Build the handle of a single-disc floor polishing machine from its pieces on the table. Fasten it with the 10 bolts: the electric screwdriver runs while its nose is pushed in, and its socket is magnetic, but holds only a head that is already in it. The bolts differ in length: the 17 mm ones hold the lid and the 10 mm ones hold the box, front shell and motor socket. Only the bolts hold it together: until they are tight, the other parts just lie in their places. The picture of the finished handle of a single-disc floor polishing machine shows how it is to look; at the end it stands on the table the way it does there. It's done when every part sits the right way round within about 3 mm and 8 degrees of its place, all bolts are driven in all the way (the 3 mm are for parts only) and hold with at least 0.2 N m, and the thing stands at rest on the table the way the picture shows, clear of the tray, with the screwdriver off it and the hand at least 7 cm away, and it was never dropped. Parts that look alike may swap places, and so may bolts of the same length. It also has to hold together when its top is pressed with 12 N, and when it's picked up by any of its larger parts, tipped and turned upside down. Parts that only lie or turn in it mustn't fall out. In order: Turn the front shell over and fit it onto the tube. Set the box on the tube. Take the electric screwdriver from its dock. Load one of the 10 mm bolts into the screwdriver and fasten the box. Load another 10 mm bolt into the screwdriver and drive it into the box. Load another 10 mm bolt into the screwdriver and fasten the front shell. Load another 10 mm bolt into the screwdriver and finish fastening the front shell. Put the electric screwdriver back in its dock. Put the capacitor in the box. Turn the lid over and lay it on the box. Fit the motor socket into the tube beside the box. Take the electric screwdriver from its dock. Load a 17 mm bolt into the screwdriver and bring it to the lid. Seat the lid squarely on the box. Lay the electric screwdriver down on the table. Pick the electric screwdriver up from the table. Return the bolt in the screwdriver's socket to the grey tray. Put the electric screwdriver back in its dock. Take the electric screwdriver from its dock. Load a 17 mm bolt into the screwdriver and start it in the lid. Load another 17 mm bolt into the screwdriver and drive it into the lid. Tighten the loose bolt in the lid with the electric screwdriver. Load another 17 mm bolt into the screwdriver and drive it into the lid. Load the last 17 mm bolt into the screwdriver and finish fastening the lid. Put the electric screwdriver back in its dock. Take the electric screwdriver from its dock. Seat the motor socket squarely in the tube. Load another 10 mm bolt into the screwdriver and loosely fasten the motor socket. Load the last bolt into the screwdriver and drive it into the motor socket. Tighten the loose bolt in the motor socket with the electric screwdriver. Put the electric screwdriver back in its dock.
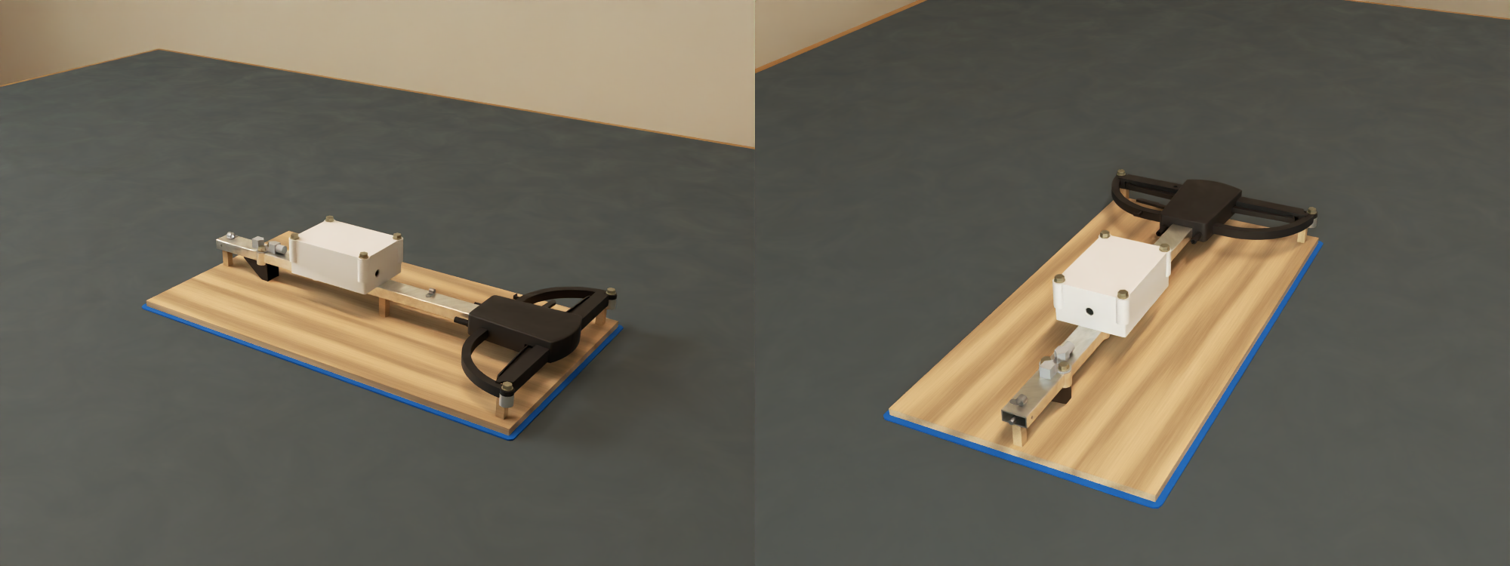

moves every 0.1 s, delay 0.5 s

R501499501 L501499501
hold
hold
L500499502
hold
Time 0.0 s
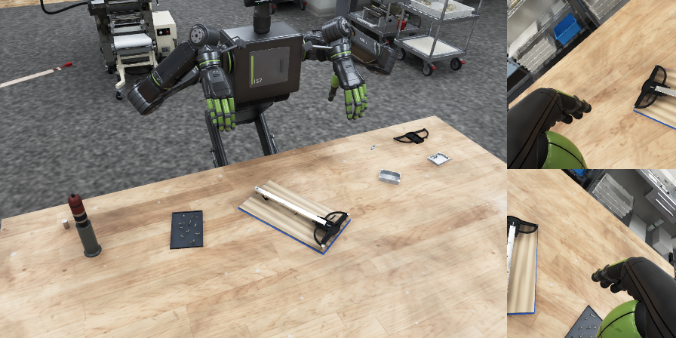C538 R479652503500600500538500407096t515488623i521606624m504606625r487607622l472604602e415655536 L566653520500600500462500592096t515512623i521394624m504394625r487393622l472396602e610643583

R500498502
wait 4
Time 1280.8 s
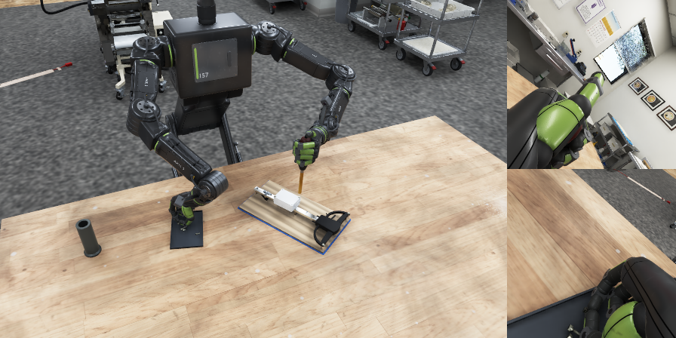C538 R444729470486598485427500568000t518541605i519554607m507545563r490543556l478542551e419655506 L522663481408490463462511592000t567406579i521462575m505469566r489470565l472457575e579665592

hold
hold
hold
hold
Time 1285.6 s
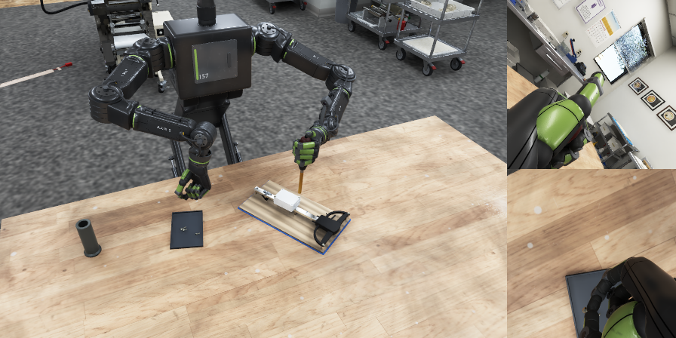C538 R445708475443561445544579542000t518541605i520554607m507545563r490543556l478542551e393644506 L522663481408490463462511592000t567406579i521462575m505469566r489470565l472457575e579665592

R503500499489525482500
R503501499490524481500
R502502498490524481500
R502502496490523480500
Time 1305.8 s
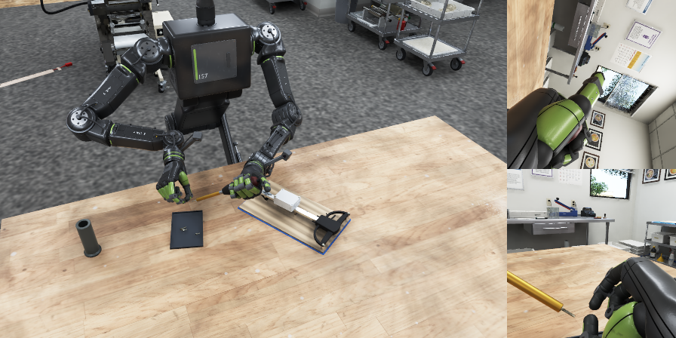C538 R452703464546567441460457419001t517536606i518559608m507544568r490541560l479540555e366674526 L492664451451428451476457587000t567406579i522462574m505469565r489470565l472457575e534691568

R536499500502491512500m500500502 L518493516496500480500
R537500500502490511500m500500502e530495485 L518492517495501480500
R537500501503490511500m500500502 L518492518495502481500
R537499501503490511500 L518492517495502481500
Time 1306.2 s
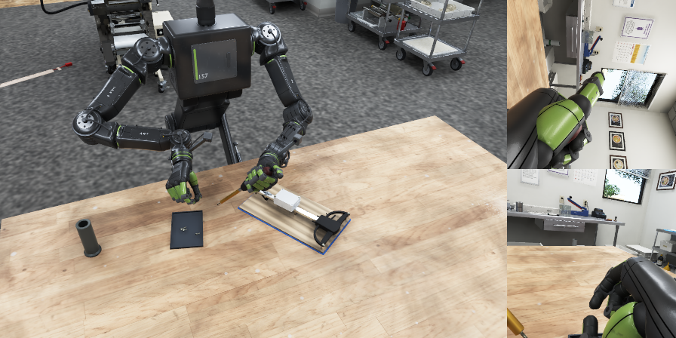C538 R464704465540575448476453415002t517535606i518559608m506544571r490540565l479539558e375675521 L500662458431445452462470588000t567406579i522462574m505469565r489470565l472457575e545691574

R536499501503489511500 L516493517494503481500
R536499500503489511500 L516493515494504481500r500498496
R536499501504489510500e532488490 L515496513495503484500
R537499502504489510500 L511500510497502488500
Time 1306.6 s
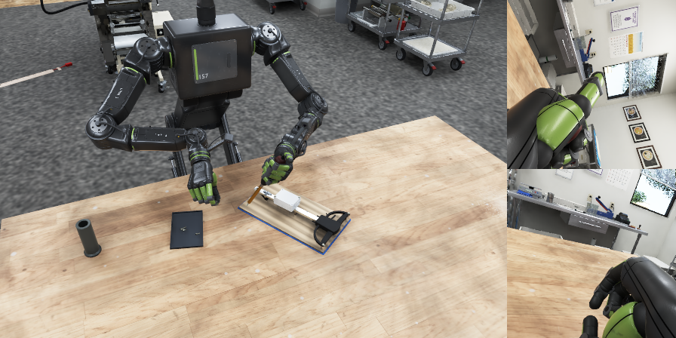C538 R480705464533583456497454411001t517535606i518559608m506544573r490540566l479539560e388674515 L508661465418465456457488589000t567406579i522462574m505469565r489470565l472457575e561681579

R536499501504489509500 L505503507498502492500
R534500501504489508500 L501502503
R528500500503491507500 L499502501
R519499500502494505500e521490498 L498501501500500499500
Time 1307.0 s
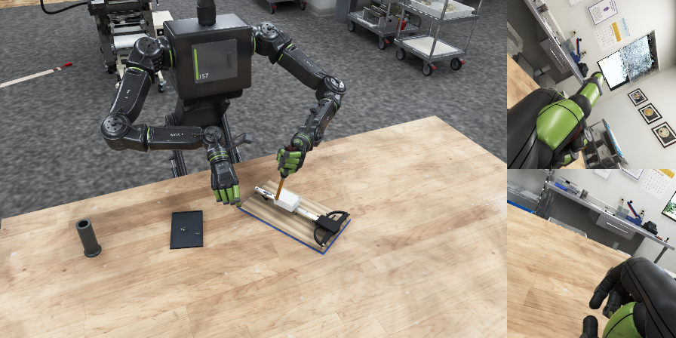C538 R494705465526589464516459410001t517535606i518559608m506544574r490540566l479539560e401670510 L514660470410482461459505591000t567406579i522462574m505469565r489470565l472457575e573666582

R511498501501496503500
hold
L499498501500500499500
R498499500
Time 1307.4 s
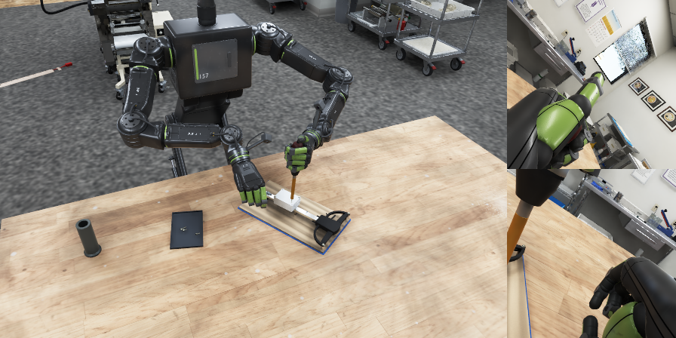C538 R509706465519594473535467412001t517535606i518559608m506544574r490540566l479539560e415666508 L516662473408489463462510592000t567406579i522462574m505469565r489470565l472457575e575663583

hold
hold
hold
hold
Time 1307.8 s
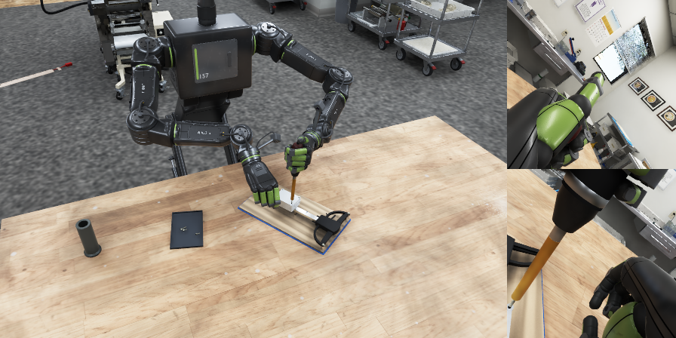C538 R513706465516595475541470414001t517535606i518559608m506544574r490540566l479539560e418664508 L516662473408490463462511592000t567406579i522462574m505469565r489470565l472457575e575663583

hold
hold
hold
hold
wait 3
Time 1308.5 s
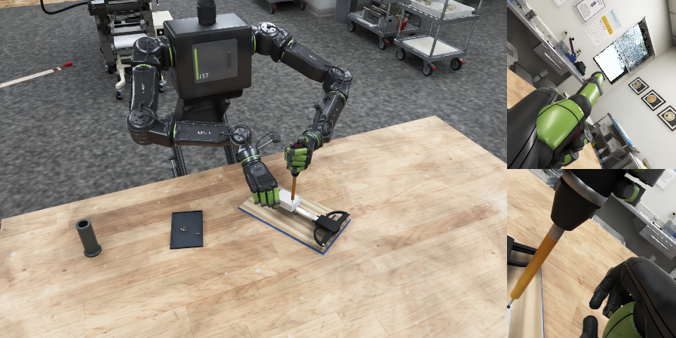C538 R513706465517595475541470414001t517535606i518559608m506544574r490540566l479539560e418664508 L516662473408490463462511592000t567406579i522462574m505469565r489470565l472457575e575663583

hold
hold
hold
hold
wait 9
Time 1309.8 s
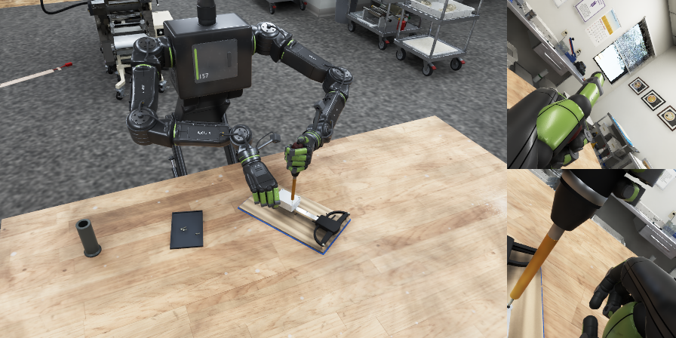C538 R513706465517595475541470414001t517535606i518559608m506544574r490540566l479539560e418664508 L516662473408490463462511592000t567406579i522462574m505469565r489470565l472457575e575663583

hold
hold
hold
hold
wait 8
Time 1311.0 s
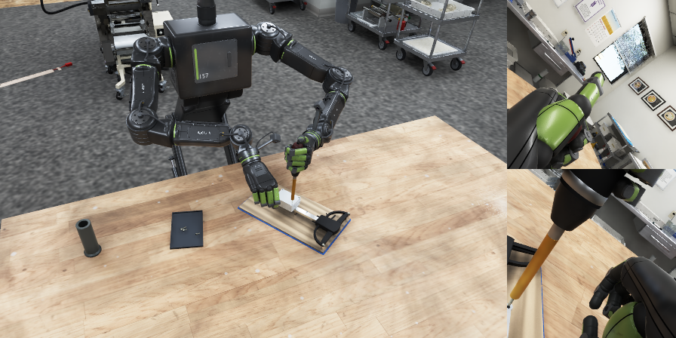C538 R513706465517595475541470414001t517535606i518559608m506544574r490540566l479539560e418664508 L516662473408490463462511592000t567406579i522462574m505469565r489470565l472457575e575663583

hold
hold
hold
hold
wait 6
